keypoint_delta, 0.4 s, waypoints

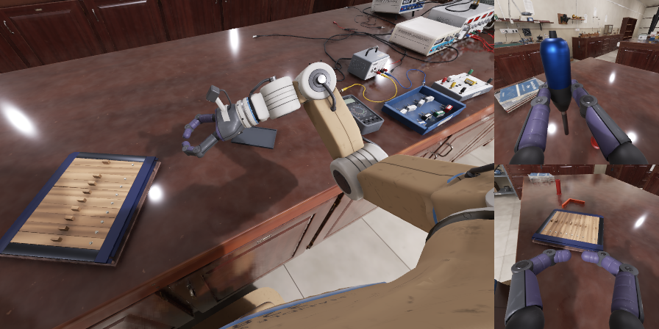R -146 352 362, -91 41 -11, -12 0 99, 14, tips 0 -16 130, 0 15 131. L -883 236 18, -95 10 29, 29 -3 96, 23, tips 0 -6 151, 0 -46 156. Base. Head -28 50. Camera 538, 0 77 64, 100 0 0

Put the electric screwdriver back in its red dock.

R500501501500499495499499504t500500500i500500500 L500500501495500485504499514t503447455i497572482 B502539420
